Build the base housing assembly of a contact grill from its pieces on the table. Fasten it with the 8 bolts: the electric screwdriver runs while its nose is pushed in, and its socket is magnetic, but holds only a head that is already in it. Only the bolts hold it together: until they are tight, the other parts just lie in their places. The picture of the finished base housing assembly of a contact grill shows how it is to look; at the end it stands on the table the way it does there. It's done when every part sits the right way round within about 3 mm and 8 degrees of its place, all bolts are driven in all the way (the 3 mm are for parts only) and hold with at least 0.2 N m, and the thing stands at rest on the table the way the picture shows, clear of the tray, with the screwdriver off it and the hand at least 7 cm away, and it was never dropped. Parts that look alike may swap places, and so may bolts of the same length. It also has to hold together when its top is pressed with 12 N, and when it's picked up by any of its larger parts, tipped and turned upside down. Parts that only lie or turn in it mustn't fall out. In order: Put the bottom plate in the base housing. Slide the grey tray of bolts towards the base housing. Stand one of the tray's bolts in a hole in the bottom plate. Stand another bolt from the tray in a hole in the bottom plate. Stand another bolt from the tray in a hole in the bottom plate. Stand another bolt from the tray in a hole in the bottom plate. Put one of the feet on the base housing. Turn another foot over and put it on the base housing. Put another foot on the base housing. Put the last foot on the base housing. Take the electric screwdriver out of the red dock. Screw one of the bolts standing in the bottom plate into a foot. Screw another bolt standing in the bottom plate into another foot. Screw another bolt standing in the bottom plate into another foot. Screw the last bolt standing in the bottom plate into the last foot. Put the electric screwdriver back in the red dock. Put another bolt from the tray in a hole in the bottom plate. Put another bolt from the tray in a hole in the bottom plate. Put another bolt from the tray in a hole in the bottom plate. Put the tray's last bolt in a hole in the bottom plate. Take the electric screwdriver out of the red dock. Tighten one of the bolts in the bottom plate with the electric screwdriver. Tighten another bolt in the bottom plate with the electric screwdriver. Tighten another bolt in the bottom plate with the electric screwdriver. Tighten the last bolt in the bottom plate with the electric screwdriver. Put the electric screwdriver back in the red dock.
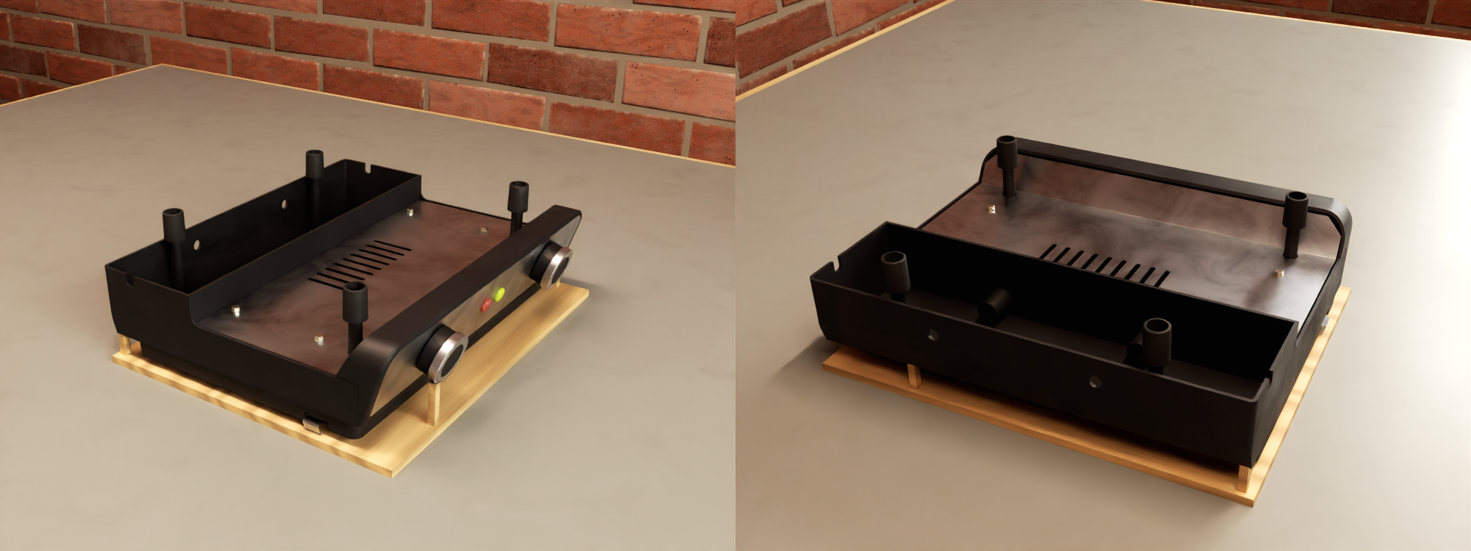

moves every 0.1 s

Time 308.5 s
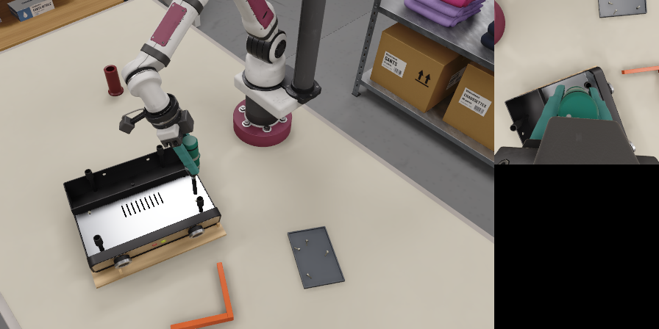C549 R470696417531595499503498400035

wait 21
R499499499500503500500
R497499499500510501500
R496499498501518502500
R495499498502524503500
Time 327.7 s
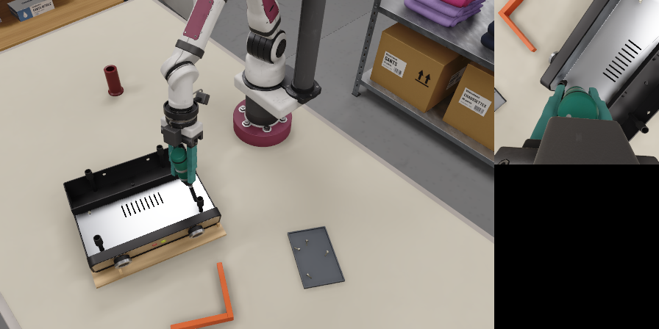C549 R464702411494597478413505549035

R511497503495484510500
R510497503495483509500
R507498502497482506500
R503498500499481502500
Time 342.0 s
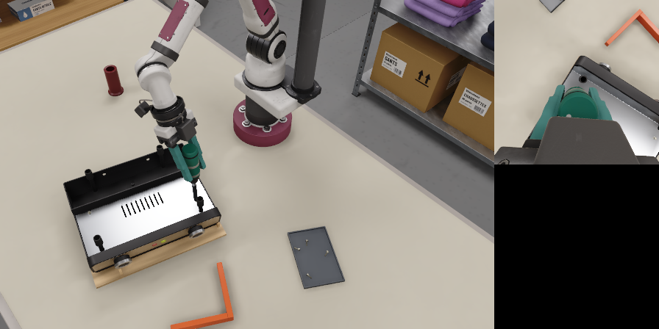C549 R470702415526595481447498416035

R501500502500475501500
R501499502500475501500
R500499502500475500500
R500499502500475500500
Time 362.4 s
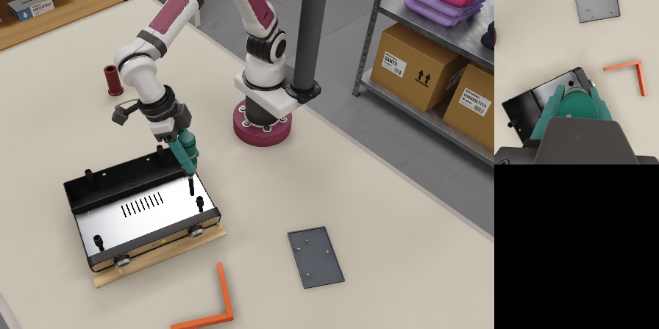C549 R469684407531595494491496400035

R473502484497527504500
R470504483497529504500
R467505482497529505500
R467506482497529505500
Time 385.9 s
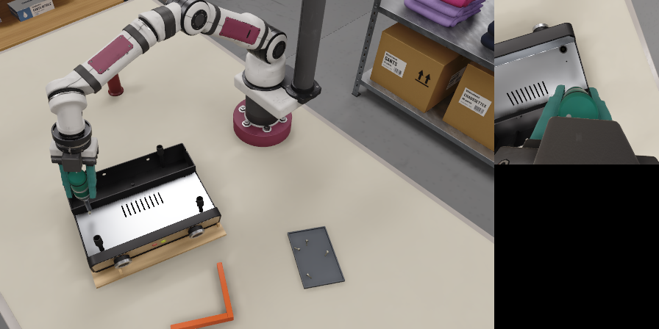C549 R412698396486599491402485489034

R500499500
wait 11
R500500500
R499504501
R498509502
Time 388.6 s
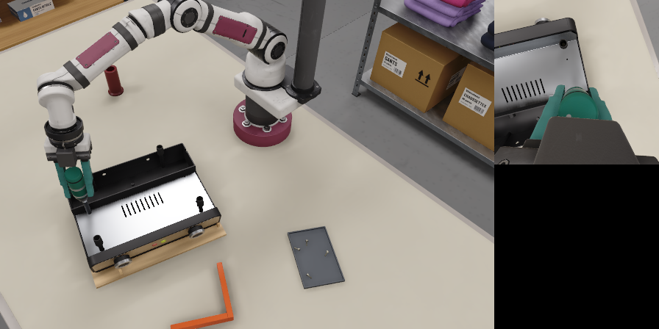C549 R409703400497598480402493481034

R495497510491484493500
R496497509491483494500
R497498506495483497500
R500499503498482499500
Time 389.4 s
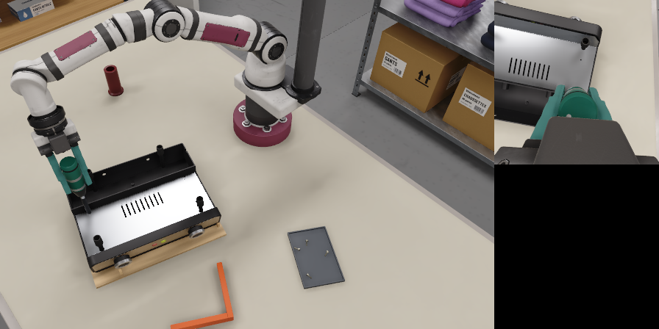C549 R408702404516595472416498445034

R497499499500518500500
R498499499500519500500
R498499500500519501500
R498498500500517501500
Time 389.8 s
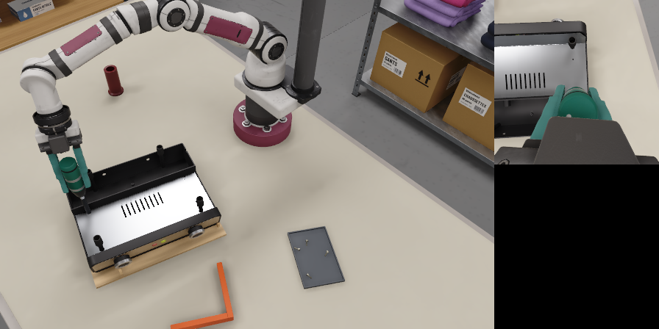C549 R407702404508595469405498469034

R499493500500510500500
R500487500
R500484500
R500485500
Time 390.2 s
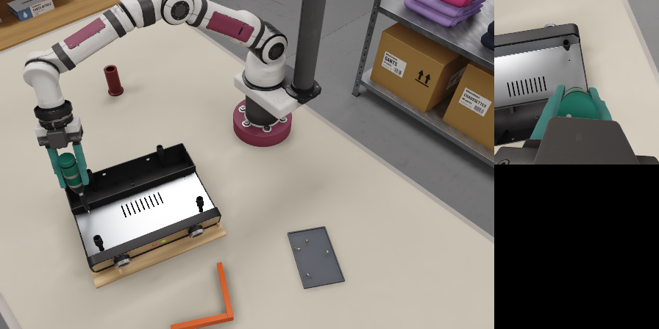C549 R407698404505595469403498477034

R500490500
hold
hold
hold
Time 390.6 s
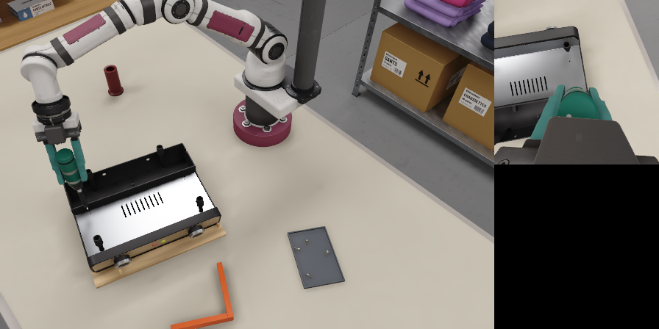C549 R407696404505595469403498477034

hold
hold
hold
hold
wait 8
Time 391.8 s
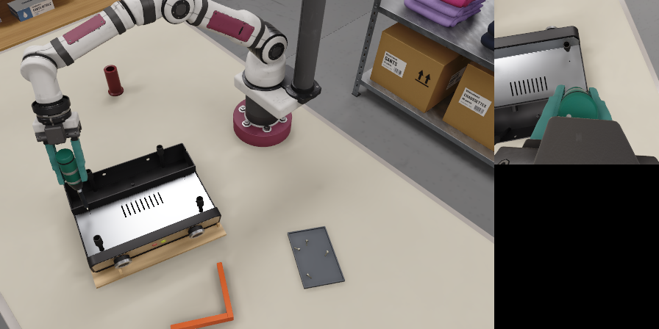C549 R407696404505595469403498477034

hold
hold
hold
hold
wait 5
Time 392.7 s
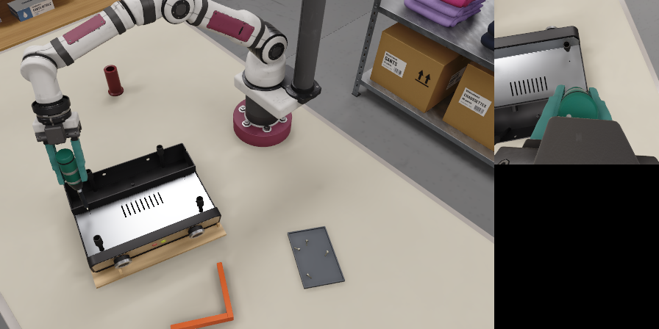C549 R407696404505595469403498477034

hold
hold
hold
hold
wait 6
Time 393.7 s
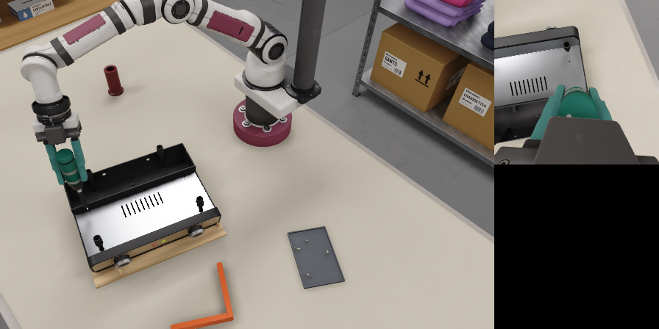C549 R407696404505595469403498477034

hold
hold
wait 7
R499497500
R499491501
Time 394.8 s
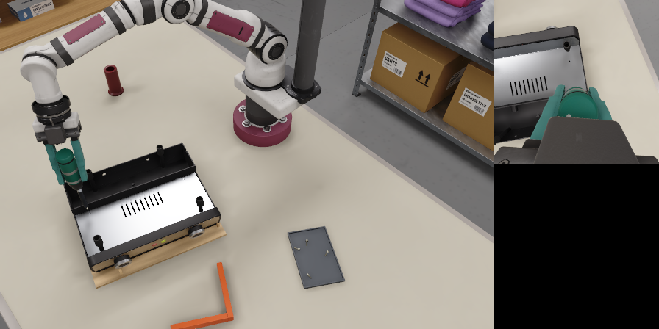C549 R407695404505595469403498477034

R500483503
R500476509
R498474517
R496480530
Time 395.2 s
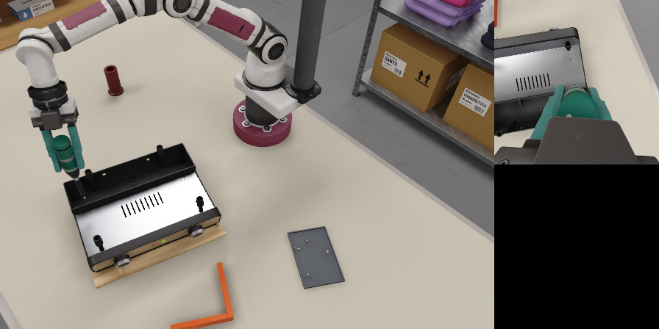C549 R406687407505595468403498477034

R495489540
R495494542
R495497537
R497502525
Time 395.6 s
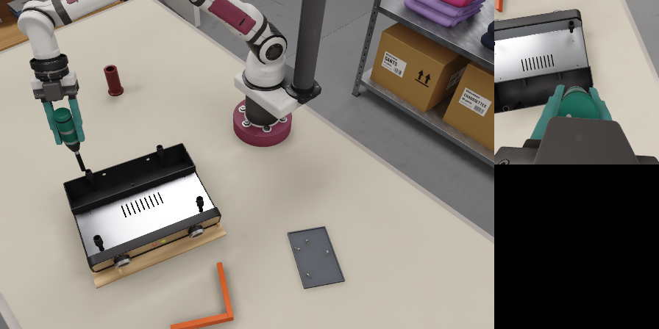C549 R404684423505595468403498477034

R499505513
R500505506
R500502502500500500500
hold
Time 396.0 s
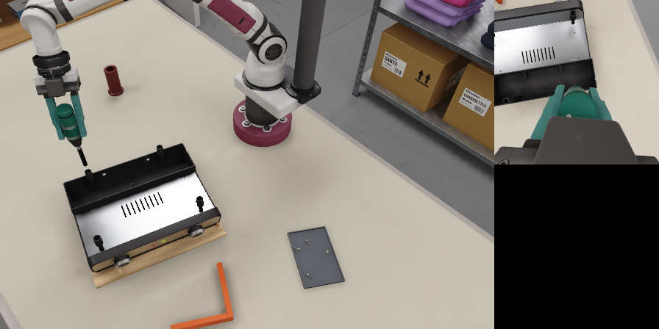C549 R404686426505595468403498477034

hold
hold
hold
hold
hold
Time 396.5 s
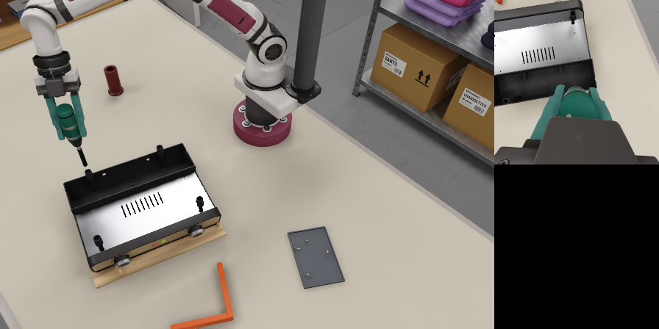C549 R404686426505595468403498477034

hold
hold
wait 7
R500505499
R501512499
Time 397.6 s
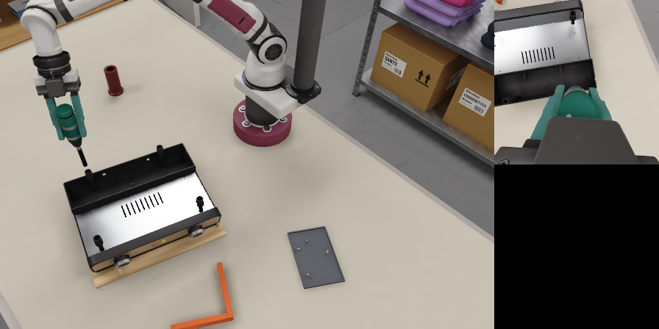C549 R404686426505595468403498477034

R501515499
R500513500
R500509500
R500507500
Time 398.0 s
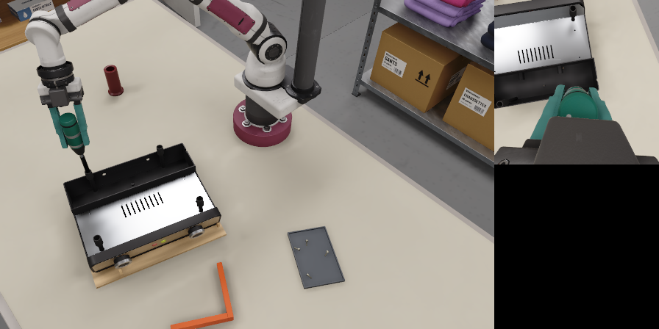C549 R404692426505595468403498477034

R500506501
R500505501
hold
hold
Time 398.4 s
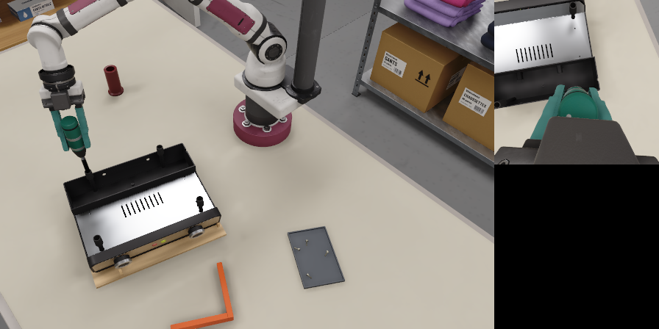C549 R404694426505595468403498477034

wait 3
R500500501
R500502501
R500504501
R500506500
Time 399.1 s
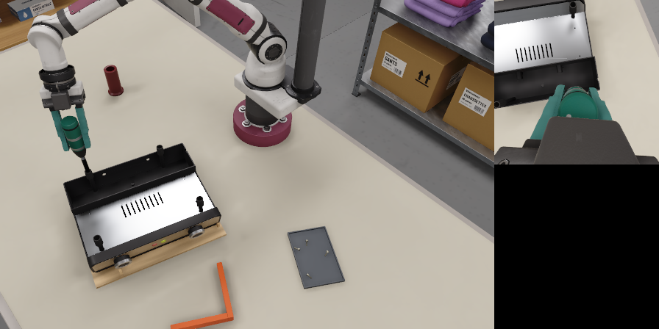C549 R404695426505595468403498477034

R500506500
R500505500
R500505500
R500506500
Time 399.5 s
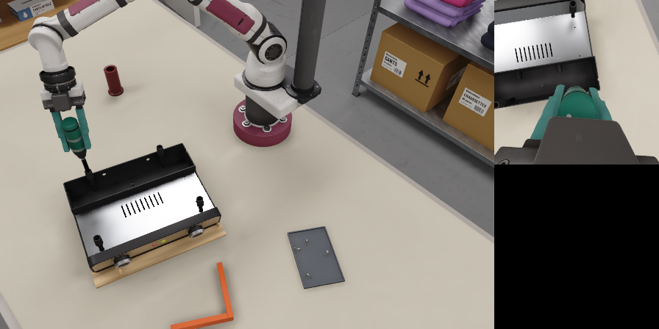C549 R404695426505595468403498477034

hold
R500506500
R500507500
hold
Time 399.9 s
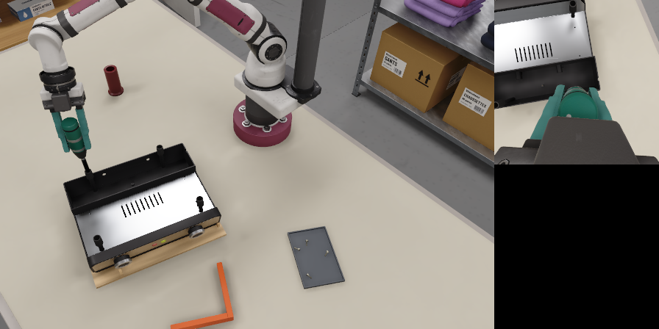C549 R404696426505595468403498477034

hold
hold
R500507500
hold
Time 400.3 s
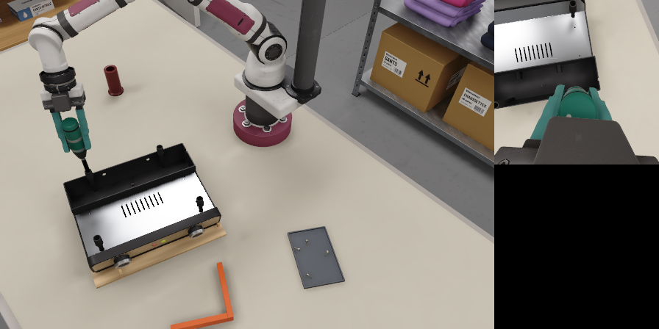C549 R404696426505595468403498477034

hold
hold
hold
hold
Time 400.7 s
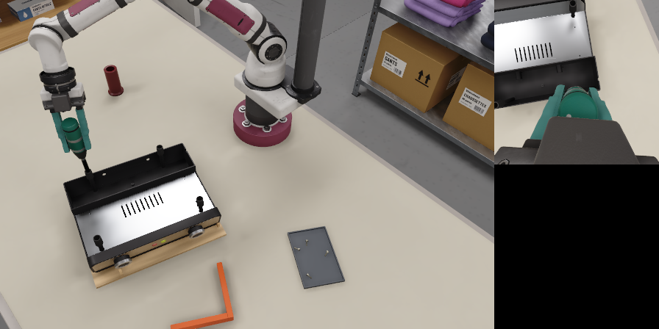C549 R404696426506595468403498477034

hold
hold
hold
hold
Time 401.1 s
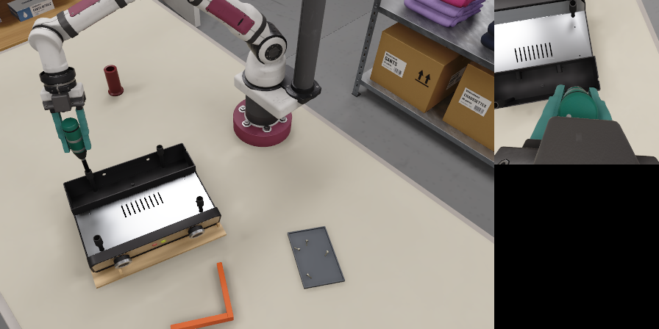C549 R404696426505595468403498477034

R500507500
hold
hold
hold
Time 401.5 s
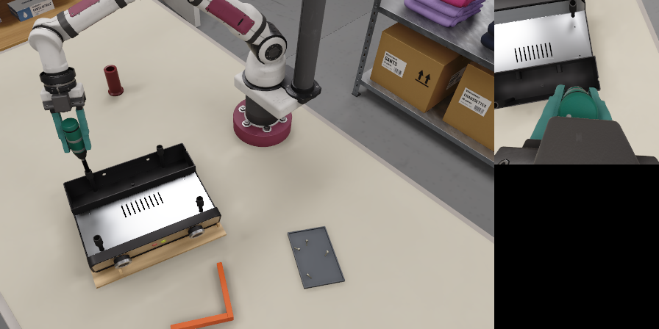C549 R404696426506595468403498477034

hold
hold
R500507500
hold
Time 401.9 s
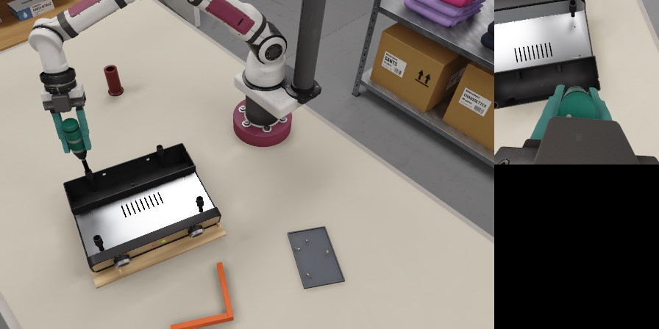C549 R404696426505595468403498477034

hold
hold
hold
R500507500
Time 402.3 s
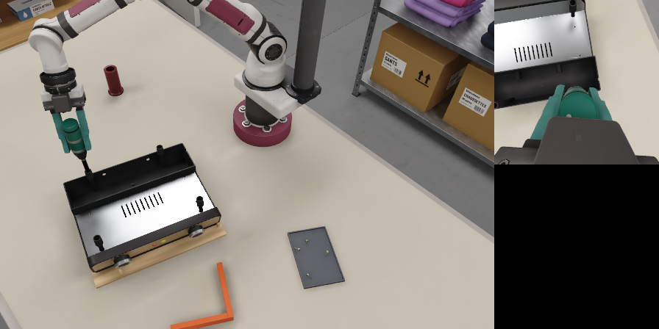C549 R404696426506595468403498477034

hold
hold
hold
R500507500
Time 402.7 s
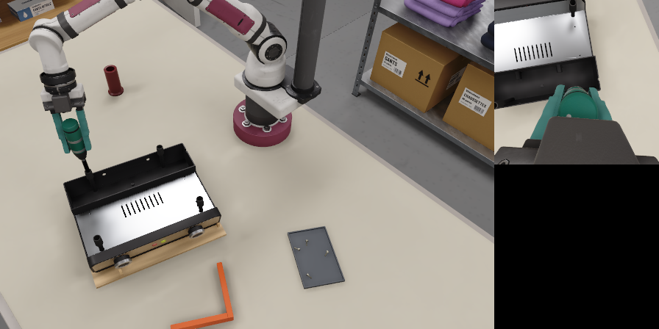C549 R404696426506595468403498477034

hold
hold
hold
hold
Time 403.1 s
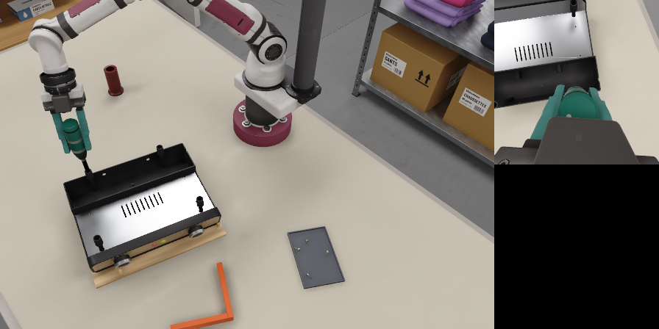C549 R404696426506595468403498477034

hold
hold
hold
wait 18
R500502500
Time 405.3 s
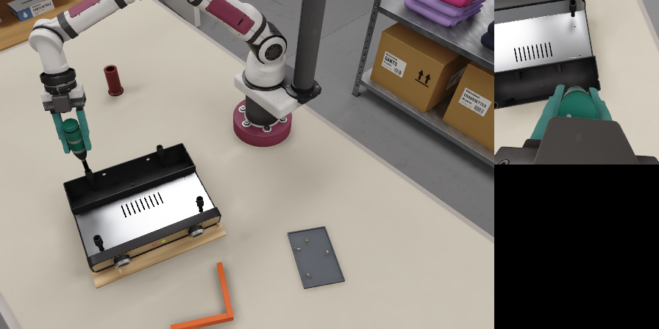C549 R404696426506595468403498477034

R500492501
R500480501
R500471502
R499469510
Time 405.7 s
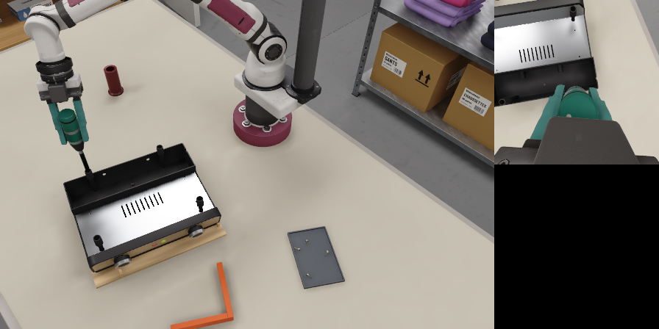C549 R404688427505595468403498477034

R498474524
R497483538
R497493547
R496499551
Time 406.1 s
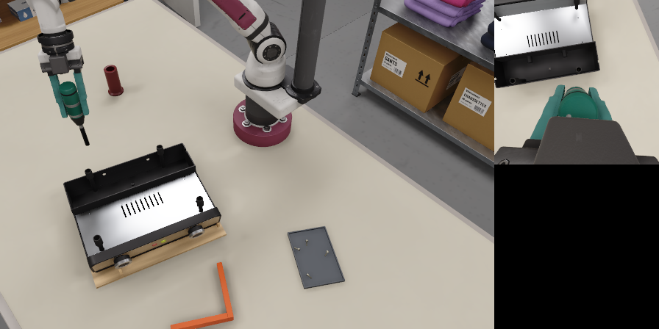C549 R403682443505594468403498478034

R496502554
R496502555
R496502556
R496502556
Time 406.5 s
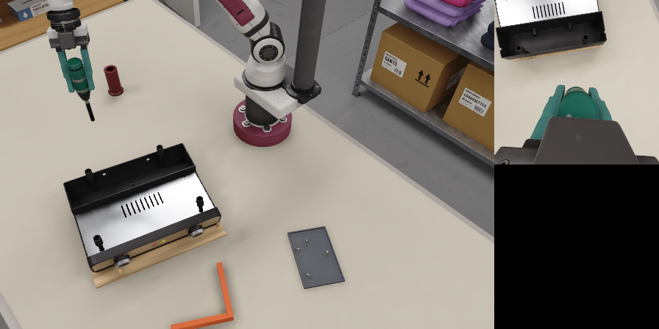C549 R401683465505594468403498477034

R496502557
R497503557
R497503557
R497502556
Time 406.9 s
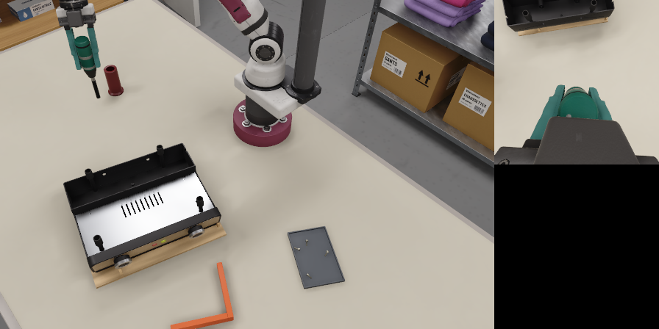C549 R399684488505594468403498477034

R497501556
R497500555
R496500555
R496501555
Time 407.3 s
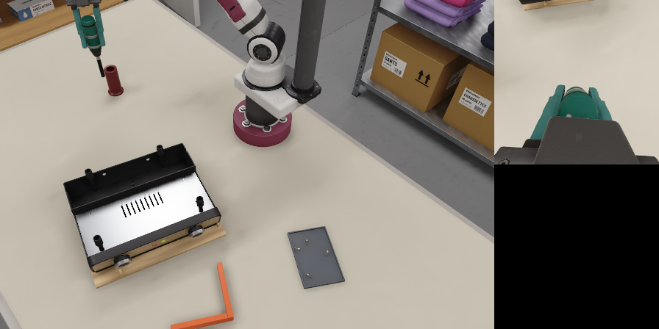C549 R398684510506595468403498477034

R495502555
R496505548
R497510537
R499513523
